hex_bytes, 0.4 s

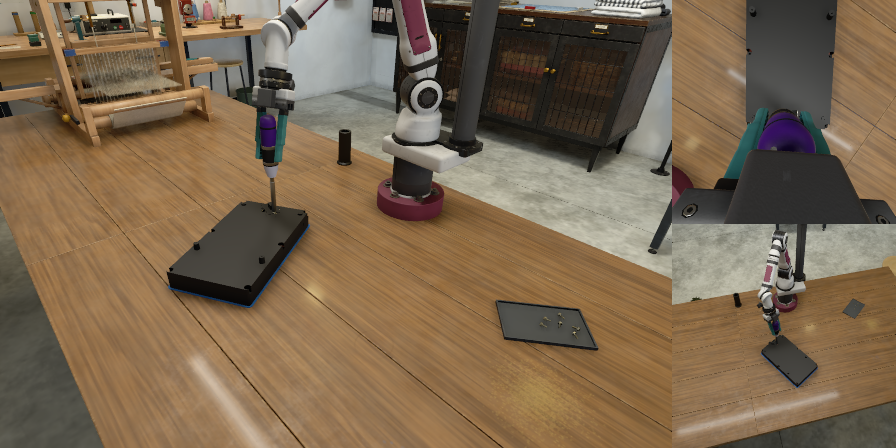R -141 352 870, -11 95 -30, -93 0 36, 34. Camera 538, 1 52 86, 100 -1 0

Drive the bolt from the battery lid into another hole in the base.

7EF80782D800800800B19
